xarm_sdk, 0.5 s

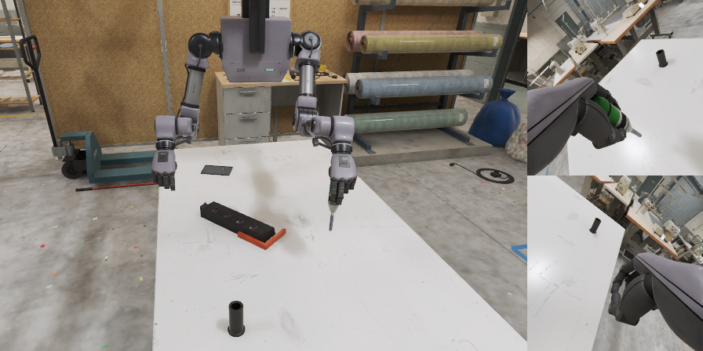R 500 -328 207, 0 0 -100, 100 0 0, 0, tips 16 41 108, 21 51 109, 5 44 70, -11 40 62, -27 38 56. L 681 195 257, 2 -2 -100, -99 15 -2, 29, tips 14 -24 124, 22 -68 125, 5 -68 126, -12 -43 56, -28 -40 51. Base. Camera 1645 -138 831, -89 10 -45, 10 99 2
right.set_servo_cartesian([499.5, -327.6, 206.8, -179.9, -0.2, 90.1])
right.set_gripper_position(0)
right.move_thumb(15.7, 41.0, 107.6)
right.move_index(21.2, 50.7, 109.2)
right.move_middle(5.0, 43.9, 69.8)
right.move_ring(-11.4, 40.2, 62.4)
right.move_little(-27.2, 38.1, 56.5)
left.set_servo_cartesian([680.9, 195.4, 256.5, -178.6, -1.0, -98.7])
left.set_gripper_position(255)
left.move_thumb(14.2, -24.2, 124.2)
left.move_index(22.4, -68.1, 125.4)
left.move_middle(5.0, -68.0, 125.5)
left.move_ring(-11.8, -42.9, 55.8)
left.move_little(-27.7, -40.1, 50.6)
base.move(0.0, 0.0, 0.0)

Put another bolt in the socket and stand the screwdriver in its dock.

right.set_servo_cartesian([500.1, -328.4, 207.2, -179.9, 0.0, 90.3])
right.set_gripper_position(5)
right.move_thumb(16.0, 42.2, 107.0)
right.move_index(21.2, 49.9, 108.1)
right.move_ring(-11.5, 40.2, 62.4)
right.move_little(-27.2, 38.0, 56.6)
left.set_servo_cartesian([681.4, 194.4, 257.8, -178.6, -1.0, -98.7])
left.set_gripper_position(122)
left.move_thumb(18.3, -54.2, 114.2)
left.move_index(22.4, -53.2, 121.5)
left.move_middle(4.0, -52.0, 118.5)
left.move_ring(-11.6, -43.0, 55.7)
left.move_little(-27.5, -40.2, 50.5)
base.move(127.1, -61.1, -7.0)
